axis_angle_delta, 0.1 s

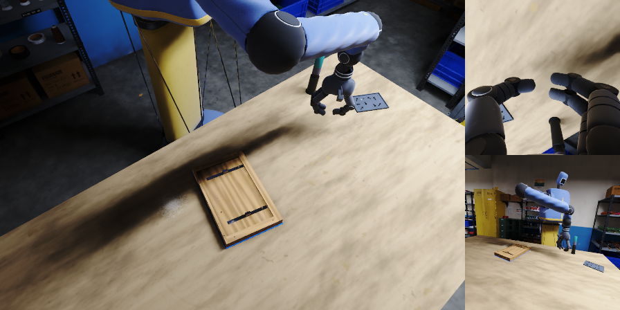R 685 -134 98, 0 0 -100, -97 -25 0, 24, tips 0 -24 158, 15 22 160, -15 22 160. Base. Camera 733 -1055 954, -27 53 -80, 89 45 1

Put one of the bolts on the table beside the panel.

position: 1.9 4.4 -0.6; rotation: 0.41 -0.90 0.11 0.4; thumb: 0.0 0.0 0.0; index: 0.0 0.0 0.0; middle: 0.0 0.1 0.0
base: 0.0 0.0 0.0
